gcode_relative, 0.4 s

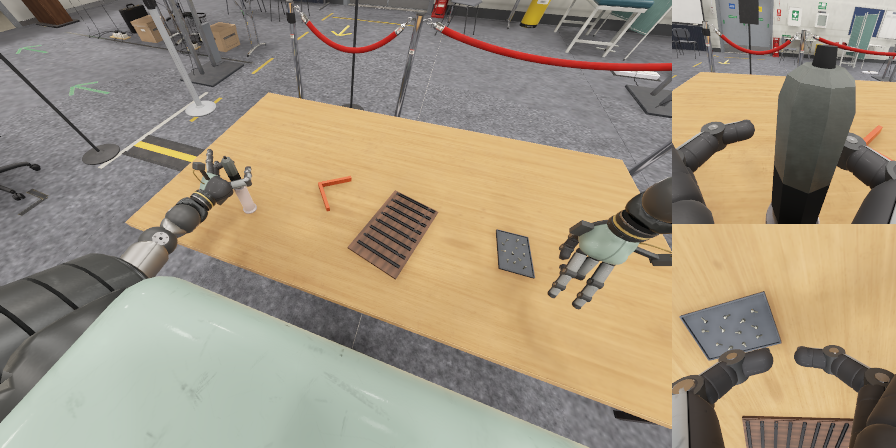R 530 -404 133, 0 0 -100, -99 17 0, 16, tips 0 -18 129, 23 103 129, 0 16 130, -23 102 129. L 541 499 161, 100 -9 0, -9 -100 0, 47, tips 0 33 131, 23 -103 129, 0 -31 132, -23 -103 129. Base. Head 20 55. Camera 121 25 636, 54 20 -82, 35 -94 0

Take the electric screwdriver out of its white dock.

T1 G91 G1 X0.0 Y0.0 Z0.0 A0.0 B0.0 C0.0 S16.5
T2 G91 G1 X24.8 Y-3.0 Z1.2 A0.0 B0.0 C0.0 S35.7
T2 M100 (thumb) 0.0 -1.0 4.6
T2 M100 (index) 0.0 3.7 2.7
T2 M100 (middle) 0.0 8.8 -2.4
T2 M100 (ring) 0.0 1.5 1.3
